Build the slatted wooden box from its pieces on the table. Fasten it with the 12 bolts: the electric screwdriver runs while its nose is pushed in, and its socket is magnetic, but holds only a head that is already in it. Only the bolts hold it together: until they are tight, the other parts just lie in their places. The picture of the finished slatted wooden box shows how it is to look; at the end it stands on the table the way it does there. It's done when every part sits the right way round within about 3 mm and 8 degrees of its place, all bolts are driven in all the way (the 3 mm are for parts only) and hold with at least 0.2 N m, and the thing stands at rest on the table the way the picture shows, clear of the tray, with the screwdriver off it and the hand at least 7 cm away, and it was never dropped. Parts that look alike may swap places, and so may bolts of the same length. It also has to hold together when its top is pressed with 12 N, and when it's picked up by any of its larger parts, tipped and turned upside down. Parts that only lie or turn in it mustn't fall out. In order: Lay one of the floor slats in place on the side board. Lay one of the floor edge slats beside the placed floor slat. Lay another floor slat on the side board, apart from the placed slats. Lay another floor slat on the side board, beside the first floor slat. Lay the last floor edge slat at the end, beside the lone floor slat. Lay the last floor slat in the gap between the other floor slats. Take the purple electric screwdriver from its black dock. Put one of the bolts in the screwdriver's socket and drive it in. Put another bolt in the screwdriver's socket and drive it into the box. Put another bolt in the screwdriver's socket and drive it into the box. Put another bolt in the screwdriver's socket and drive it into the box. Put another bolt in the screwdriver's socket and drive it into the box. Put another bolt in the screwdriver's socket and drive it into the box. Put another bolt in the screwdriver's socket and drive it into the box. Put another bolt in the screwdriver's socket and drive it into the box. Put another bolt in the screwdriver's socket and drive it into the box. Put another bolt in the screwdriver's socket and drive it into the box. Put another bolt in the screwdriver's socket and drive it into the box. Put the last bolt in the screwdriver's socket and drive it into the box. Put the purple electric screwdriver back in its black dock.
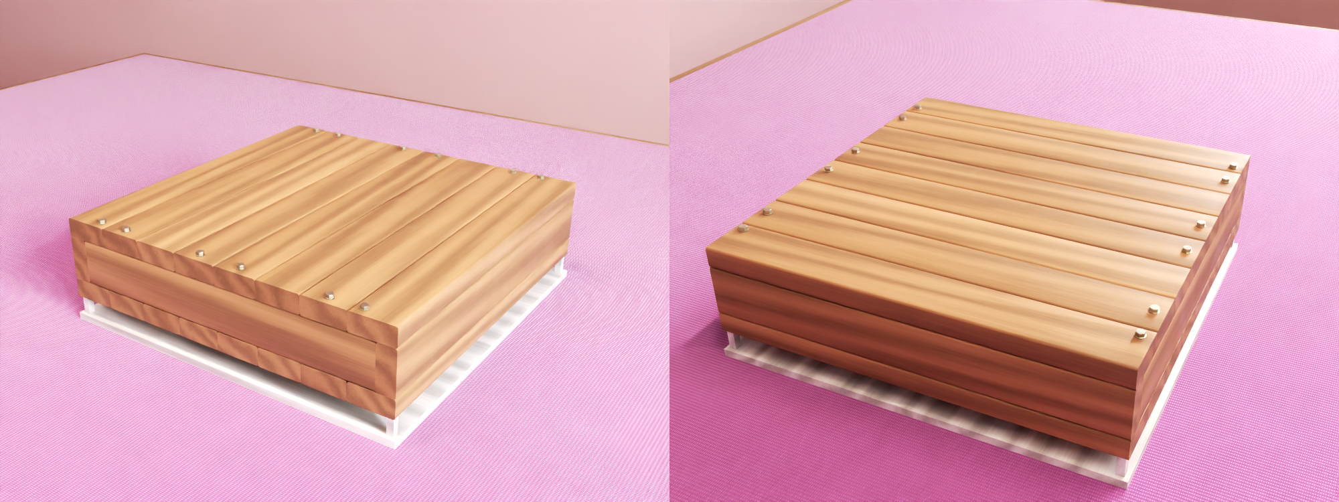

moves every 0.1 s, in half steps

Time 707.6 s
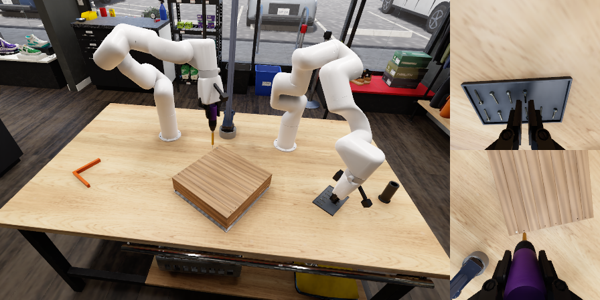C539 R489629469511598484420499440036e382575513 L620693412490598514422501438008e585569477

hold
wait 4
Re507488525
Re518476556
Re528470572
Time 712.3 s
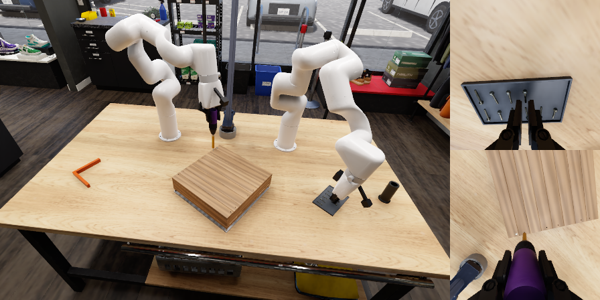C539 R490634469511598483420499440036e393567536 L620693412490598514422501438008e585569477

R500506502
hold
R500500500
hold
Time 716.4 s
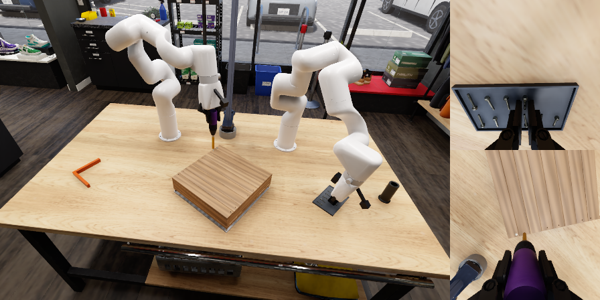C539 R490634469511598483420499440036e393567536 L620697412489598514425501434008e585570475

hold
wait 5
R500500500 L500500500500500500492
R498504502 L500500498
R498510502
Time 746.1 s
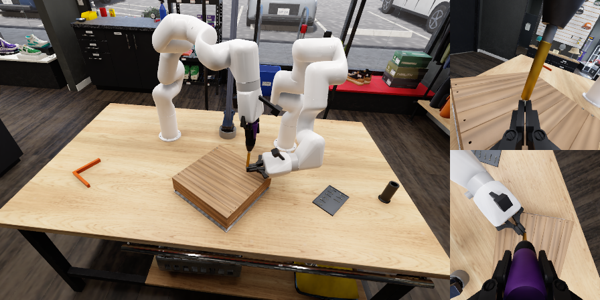C539 R526617420517598489448499414036e452568512 L528662423401509487485471595002e584565485

R500502500 L500498498492500499500
L500498496477500496500
L502498496465500496500
R498500500 L501500494461500494500
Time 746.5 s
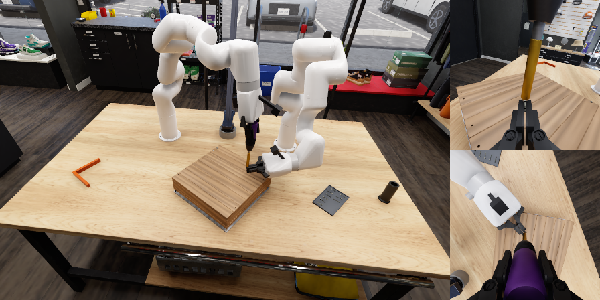C539 R526617421517598489449499414036e452568512 L528663422401509486485488598002e584565485

L503500494467500495500
R498500500 L502498496
hold
hold
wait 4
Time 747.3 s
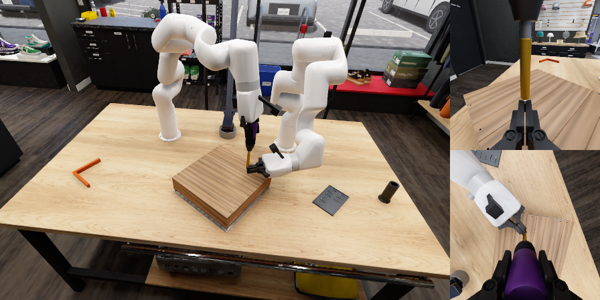C539 R526617420517598489448499414036e452567512 L528663421402510485485499599002e584565485

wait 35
R500498500
R500498500500512502500
R498500498500528500500
R498500498500538500500
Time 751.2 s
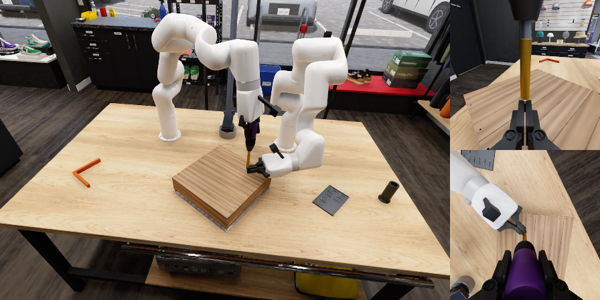C539 R526617420516598487438500422036e451567512 L528663421402510485485499599002e584565485

R498500498500540502500
R498500500500540502500
R498498500500540502500
R498498498500528500500
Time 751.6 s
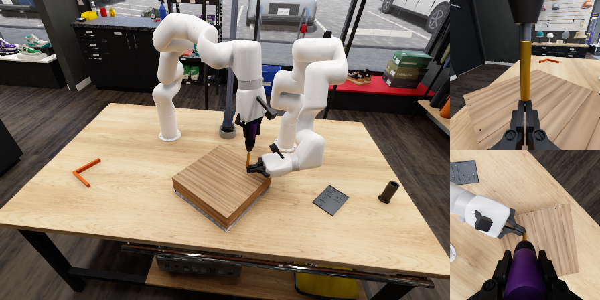C539 R526618420512598483418500442036e452567513 L528662421402510485485499599002e584565485

hold
hold
hold
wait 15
R500498500500500502500
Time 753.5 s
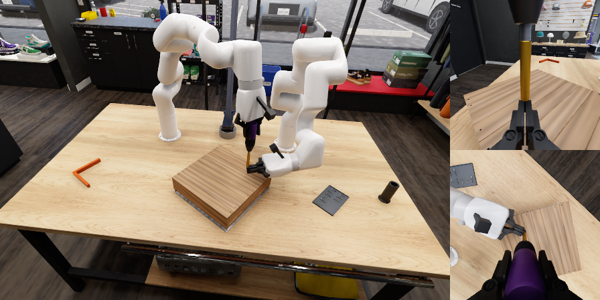C539 R526618420511598483417500444036e452568513 L528662421402510485485499599002e584565485

hold
hold
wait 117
L500500500500500500514
L500500500500500500510
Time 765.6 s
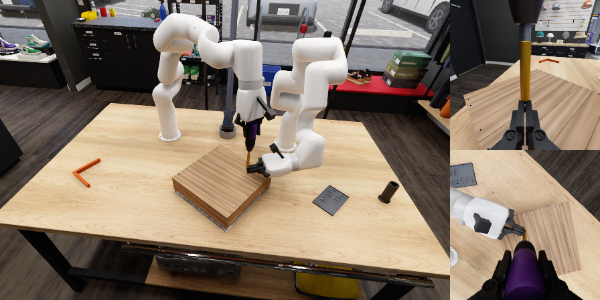C539 R526618420511598483417500444036e453568513 L528662421402510485485499599002e584565485

hold
hold
hold
hold
L504500502
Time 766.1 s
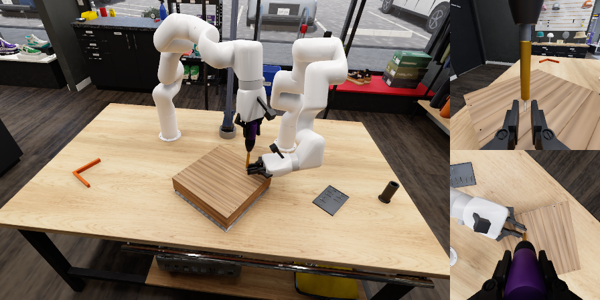C539 R526618420510598483417499444036e453568513 L528662421402510485485499599016e584565485

L510500503
L523500504502500498493
L535502504506500495500
R494498505 L552506501515496490500
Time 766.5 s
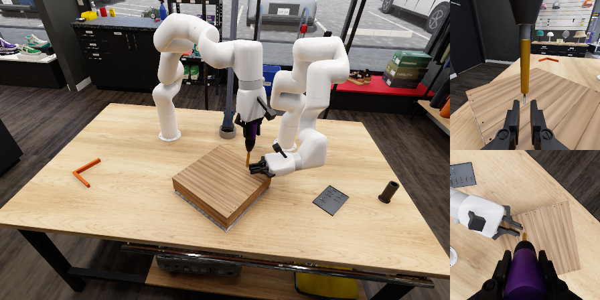C539 R526618420510598483417499444036e453568513 L532663422402511485484498599011e585565487

R485500510 L564510499528494483500
R470502519 L574514496544492477500
R451508531500498500500 L582522493558488474500
R433510547 L588526493563484471500
